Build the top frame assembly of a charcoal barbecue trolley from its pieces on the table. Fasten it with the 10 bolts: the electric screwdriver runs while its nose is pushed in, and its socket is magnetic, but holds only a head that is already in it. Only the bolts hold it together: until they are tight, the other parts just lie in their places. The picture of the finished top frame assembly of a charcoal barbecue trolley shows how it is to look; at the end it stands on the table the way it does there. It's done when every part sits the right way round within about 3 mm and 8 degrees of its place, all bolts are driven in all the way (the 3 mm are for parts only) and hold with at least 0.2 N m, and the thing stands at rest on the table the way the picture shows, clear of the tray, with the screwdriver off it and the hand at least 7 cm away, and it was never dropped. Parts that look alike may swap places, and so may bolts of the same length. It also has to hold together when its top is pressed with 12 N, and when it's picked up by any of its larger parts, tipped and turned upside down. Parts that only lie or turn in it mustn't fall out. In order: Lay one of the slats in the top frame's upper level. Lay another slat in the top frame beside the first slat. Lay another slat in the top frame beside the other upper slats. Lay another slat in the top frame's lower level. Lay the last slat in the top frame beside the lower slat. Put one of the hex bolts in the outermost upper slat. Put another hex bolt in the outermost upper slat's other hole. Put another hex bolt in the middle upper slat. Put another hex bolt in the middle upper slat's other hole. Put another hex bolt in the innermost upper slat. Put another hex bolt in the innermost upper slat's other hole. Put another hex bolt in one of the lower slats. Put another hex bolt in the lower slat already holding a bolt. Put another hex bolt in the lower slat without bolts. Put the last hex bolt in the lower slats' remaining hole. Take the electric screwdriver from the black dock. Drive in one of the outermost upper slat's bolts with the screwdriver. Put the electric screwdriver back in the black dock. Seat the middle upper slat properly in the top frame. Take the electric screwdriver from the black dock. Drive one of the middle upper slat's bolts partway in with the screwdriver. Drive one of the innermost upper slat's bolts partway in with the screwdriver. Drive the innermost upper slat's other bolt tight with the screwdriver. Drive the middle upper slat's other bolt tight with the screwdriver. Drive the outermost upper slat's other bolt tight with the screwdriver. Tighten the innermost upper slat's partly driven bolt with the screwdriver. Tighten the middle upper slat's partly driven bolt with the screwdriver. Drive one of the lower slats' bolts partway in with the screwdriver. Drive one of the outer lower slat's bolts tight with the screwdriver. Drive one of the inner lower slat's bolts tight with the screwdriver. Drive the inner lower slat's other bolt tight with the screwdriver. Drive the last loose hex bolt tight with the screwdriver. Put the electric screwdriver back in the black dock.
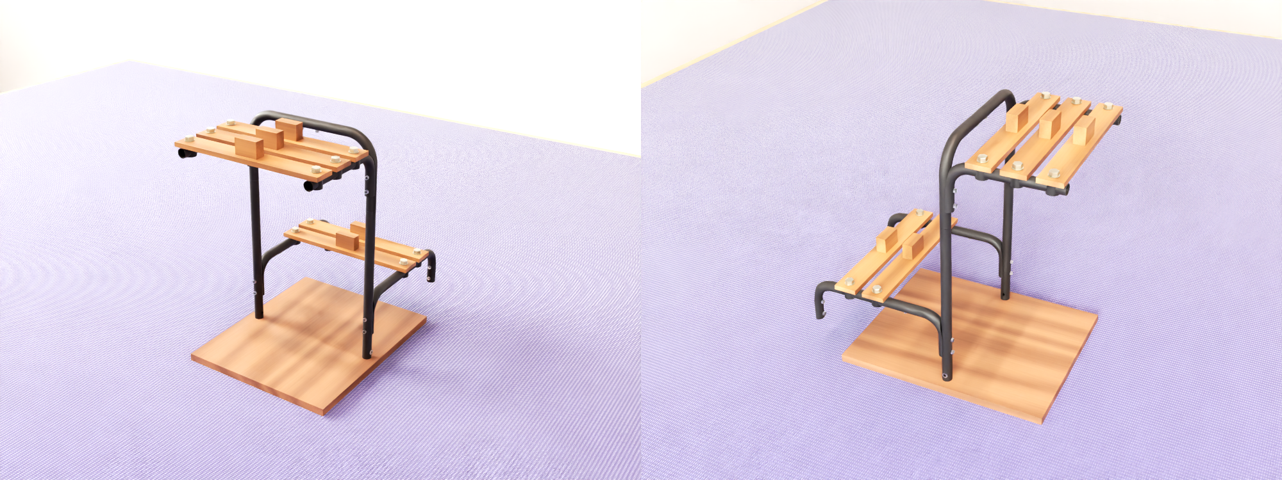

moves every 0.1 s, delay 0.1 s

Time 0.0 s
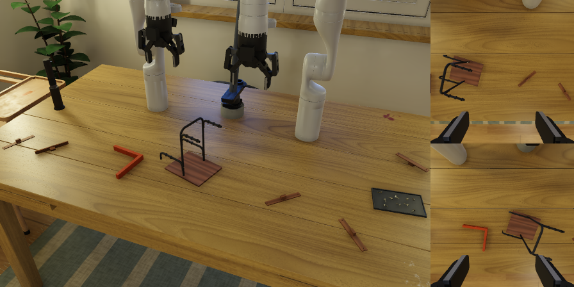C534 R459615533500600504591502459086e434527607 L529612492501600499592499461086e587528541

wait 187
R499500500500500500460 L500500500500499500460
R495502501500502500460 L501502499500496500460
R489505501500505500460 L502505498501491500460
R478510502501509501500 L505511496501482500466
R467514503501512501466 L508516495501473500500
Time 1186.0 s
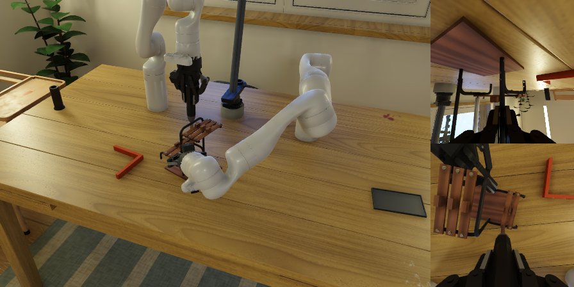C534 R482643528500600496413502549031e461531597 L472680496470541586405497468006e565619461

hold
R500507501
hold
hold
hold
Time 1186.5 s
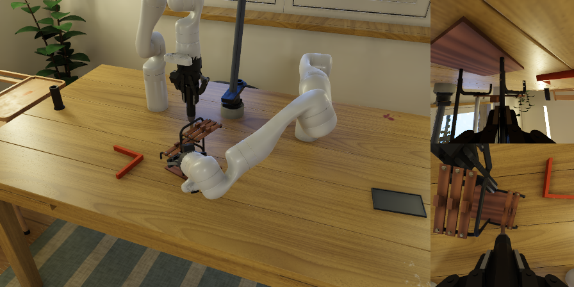C534 R482644528500600496413502549031e461531597 L472680496470541586405497468006e565619461

hold
hold
hold
hold
hold
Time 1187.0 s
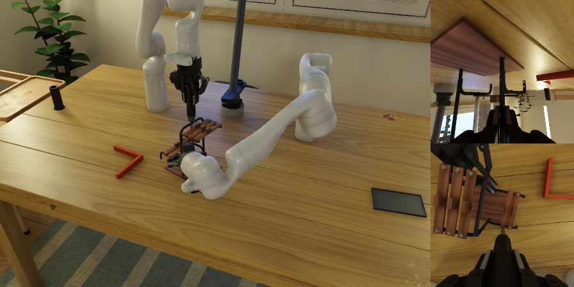C534 R482644528500600496413502549031e461531597 L472680496470541586405497468006e565619461

hold
hold
R499503500
R499501500
R500499500
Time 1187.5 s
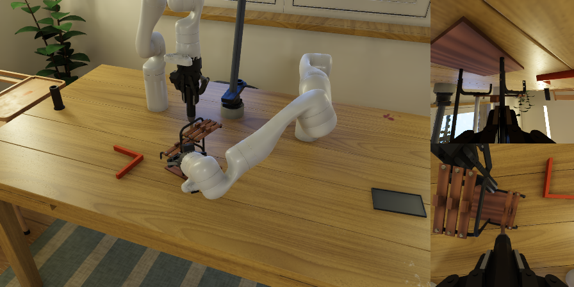C534 R482644529500600496413502549031e461531597 L472680496470541586405497468006e565619461

R500500501
R500500501
hold
hold
hold
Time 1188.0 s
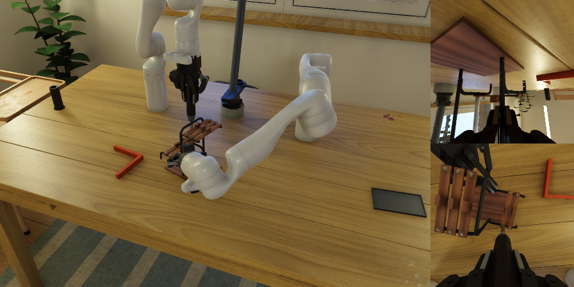C534 R482643529500600495413502549031e460531598 L472680496470541586405497468006e565619461

R500501500
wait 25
R499499500
R498495500
R497491500
R498487499
R499489500
R498492502
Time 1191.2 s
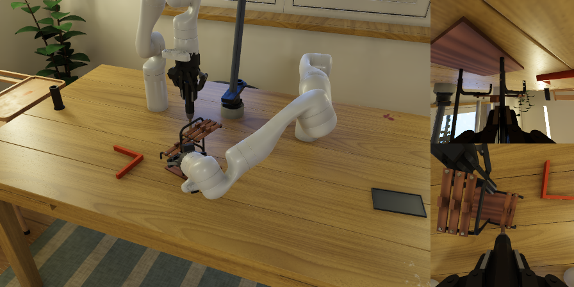C534 R481640529500600495413502549031e459530599 L472680496470541586405497468006e565619461

R496495505
R492499509
R491503509
R494506505
R498505501
